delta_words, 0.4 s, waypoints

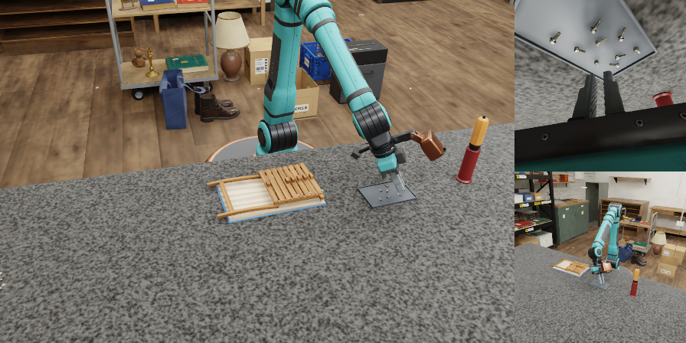R 415 812 1061, 47 87 -11, 23 0 97, 11. Base. Camera 855, 0 58 81, 100 0 0

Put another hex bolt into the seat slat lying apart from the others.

R left 3 down 24 tipnear 6 tipright 22 B500500500
